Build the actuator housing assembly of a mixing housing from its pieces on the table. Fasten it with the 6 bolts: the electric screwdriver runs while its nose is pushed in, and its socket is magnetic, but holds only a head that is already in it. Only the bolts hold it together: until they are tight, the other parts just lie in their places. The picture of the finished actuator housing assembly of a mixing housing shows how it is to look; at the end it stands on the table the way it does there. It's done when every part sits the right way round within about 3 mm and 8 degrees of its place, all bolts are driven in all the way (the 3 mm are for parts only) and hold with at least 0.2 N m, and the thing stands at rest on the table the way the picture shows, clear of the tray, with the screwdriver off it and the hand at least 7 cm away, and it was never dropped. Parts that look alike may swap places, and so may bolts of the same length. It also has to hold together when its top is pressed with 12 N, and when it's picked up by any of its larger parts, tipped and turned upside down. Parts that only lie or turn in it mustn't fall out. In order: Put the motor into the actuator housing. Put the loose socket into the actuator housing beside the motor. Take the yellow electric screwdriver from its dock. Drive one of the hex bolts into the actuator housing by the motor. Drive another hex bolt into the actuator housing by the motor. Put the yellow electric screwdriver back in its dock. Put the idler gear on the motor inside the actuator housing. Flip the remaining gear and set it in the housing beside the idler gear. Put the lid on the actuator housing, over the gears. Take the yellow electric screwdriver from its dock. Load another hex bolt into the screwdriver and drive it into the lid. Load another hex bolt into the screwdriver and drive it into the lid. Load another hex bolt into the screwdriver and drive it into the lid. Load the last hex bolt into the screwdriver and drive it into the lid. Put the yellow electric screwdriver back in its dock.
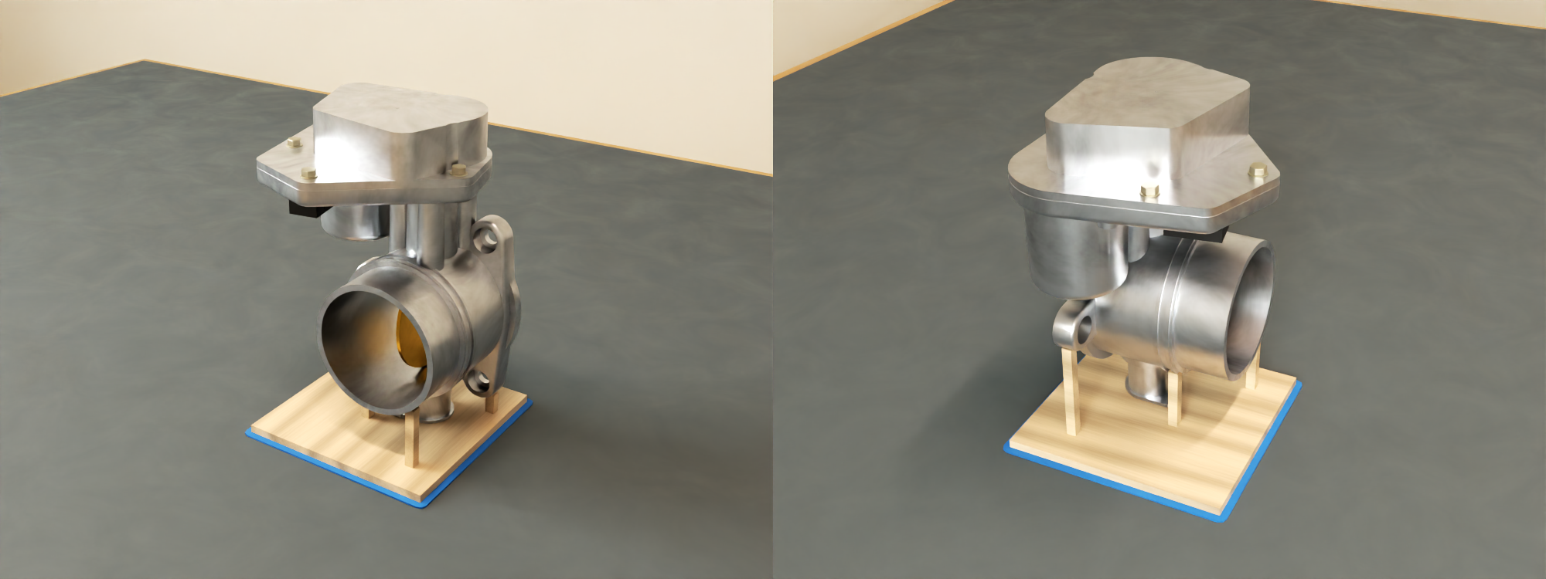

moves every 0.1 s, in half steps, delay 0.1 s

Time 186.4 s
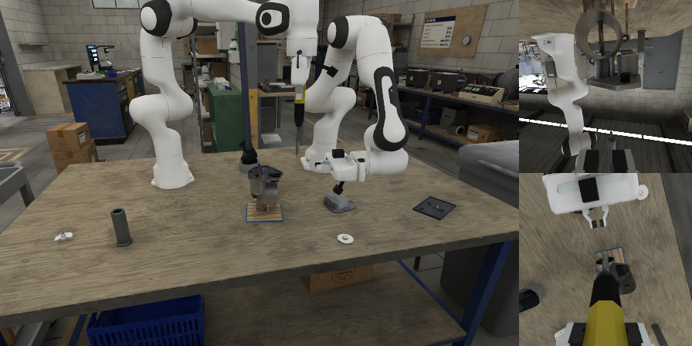C524 R526534486501600500478500402030e418474545 L551593487401512505494490401011e588486548

R396508491 L606532509464508460500
R398510491 L608534509464512458500
R410512493 L606536507466514458500
R426518494 L608536507466516458500
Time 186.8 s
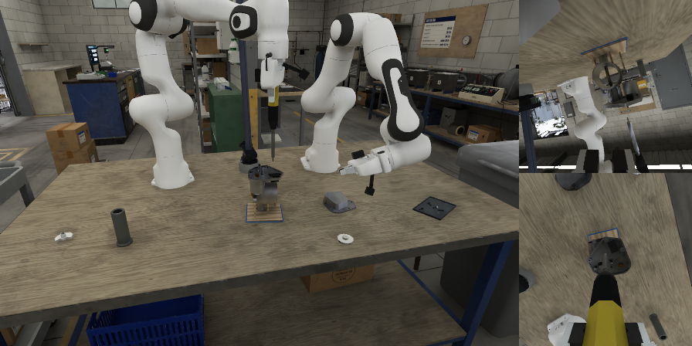C524 R504536484501600500478500402030e406472557 L574600489409540505480467408011e591483552

R450526495 L608536507468520457500
R474532495 L608534507468522457500
R492528499 L608534507470522457500
R498520500 L608534509474524457500
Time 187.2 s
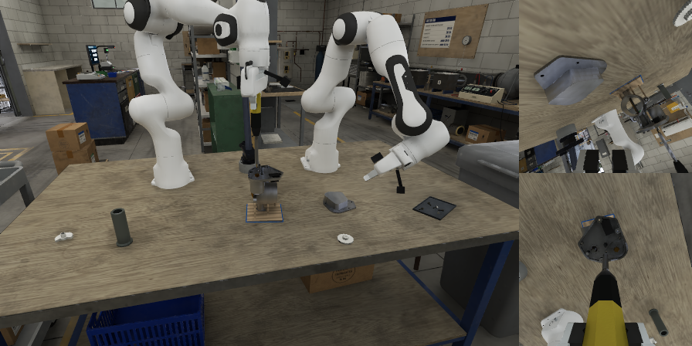C524 R495542483501600500478500402030e403472560 L597608490425566504456455422011e593483554

R500508500 L606534509476528457500
L606534509476530457500e501504492
R502498500 L608532507478530458500
L608532505482530458500
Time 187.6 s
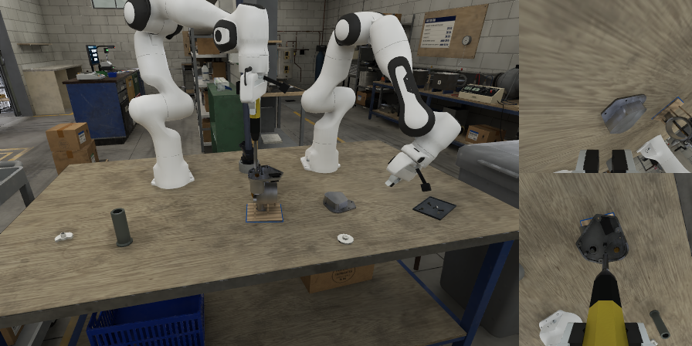C524 R495544483501600500478500402030e404472560 L620614492449586503429459443011e594484553

L610532507484532456500
L610532509486534456500
L608530509488534457500
L604532507492534459500
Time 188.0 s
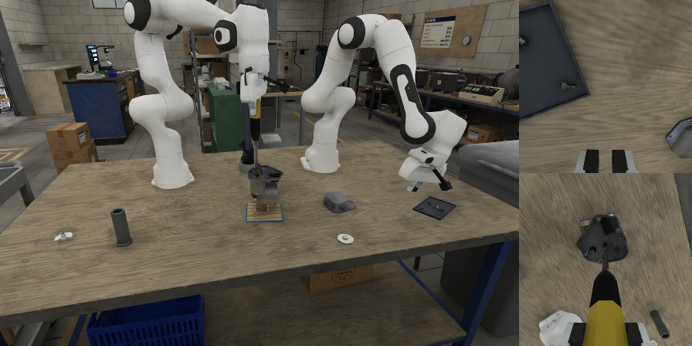C524 R495544483501600500478500402030e404472560 L643621493477597501408479467011e597487549

L582536504496528465500
L558540506497518474500
L530536503498510484500
L510526499
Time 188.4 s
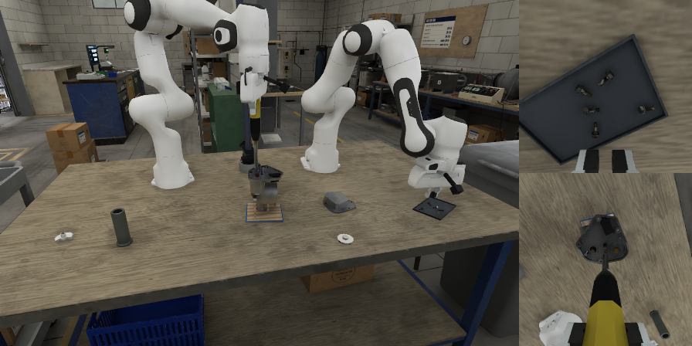C524 R495544483501600500478500402030e404472560 L658627494497600501401497484011e600491544

L498516496
hold
hold
L500498500
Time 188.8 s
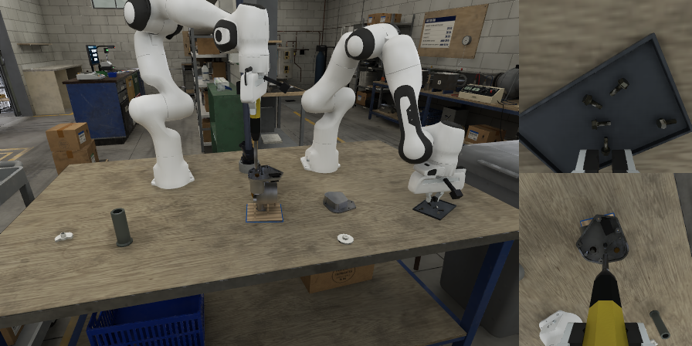C524 R495544483501600500478500402030e404472560 L659631494500600500401500485011e601494541

hold
hold
hold
hold
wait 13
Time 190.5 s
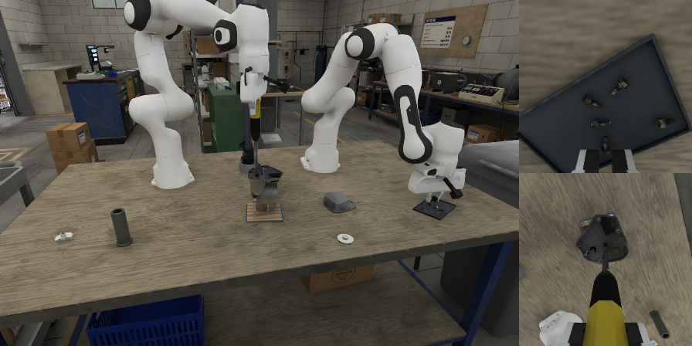C524 R495544483501600500478500402030e404472560 L659631494500600500401500485011e601494541

hold
hold
hold
hold
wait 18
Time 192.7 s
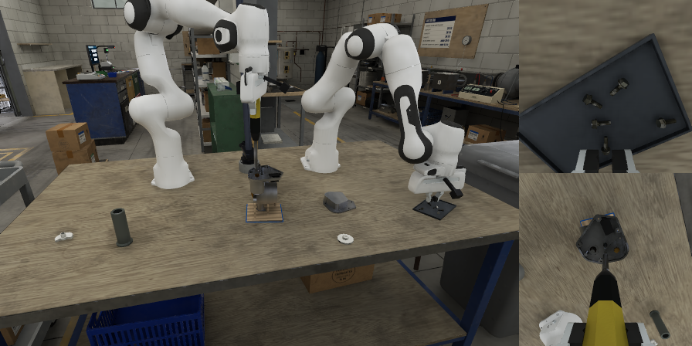C524 R495544483501600500478500402030e404472560 L659631494500600500401500485011e601494541

hold
hold
hold
hold
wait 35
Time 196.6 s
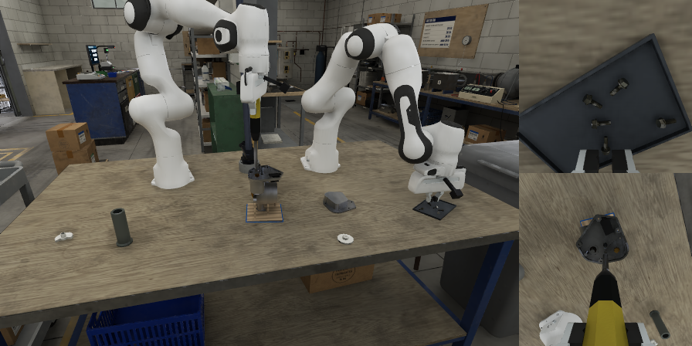C524 R495544483501600500478500402030e404472560 L659631494500600500401500485011e601494541

hold
hold
hold
hold
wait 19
